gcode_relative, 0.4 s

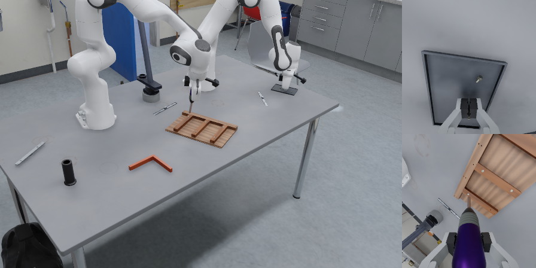R 393 -24 211, -33 16 -93, 72 -60 -36, 35. L 414 720 23, -1 1 -100, 49 -87 -1, 2. Camera 1582 -1088 986, -61 58 -54, 67 74 4

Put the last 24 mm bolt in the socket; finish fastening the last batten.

T1 G91 G1 X0.0 Y0.0 Z0.0 A0.0 B0.0 C0.0 S0.3
T2 G91 G1 X3.8 Y0.7 Z-7.5 A0.0 B0.0 C0.0 S3.0
